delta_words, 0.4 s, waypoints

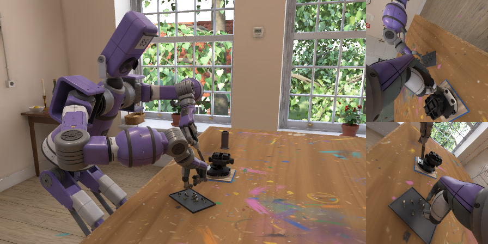R 32 452 937, 1 100 0, 66 -1 75, 2, tips 17 34 106, 18 59 108, 6 44 75, -10 40 66. L 42 340 1144, 42 91 0, 33 -15 93, 22, tips 15 -27 125, 23 -65 126, 7 -63 126, -10 -43 56. Base. Camera 1256, 0 22 97, 100 1 0

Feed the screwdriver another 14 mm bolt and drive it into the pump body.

R left 2 down 10 near 2 ccw 2 close 1t500500500i500500500m500500500r500500500 L right 0 tipaway 0 close 15t503475492i499515495m499510496r500501500 B500500500
